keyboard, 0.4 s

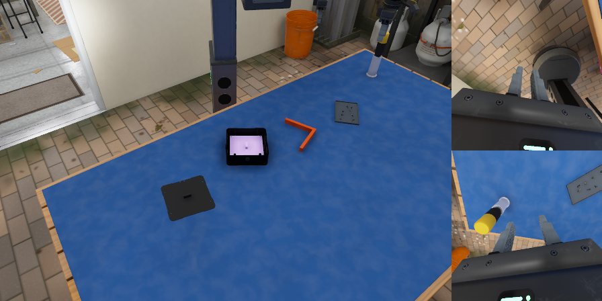R 639 630 1319, 0 100 0, -52 0 -85, 47. L 482 739 1743, 0 100 0, -26 0 -97, 17. Base. Camera 873, -1 70 72, 100 2 0

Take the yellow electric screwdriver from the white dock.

R> d26 r5 w41 q26 z4
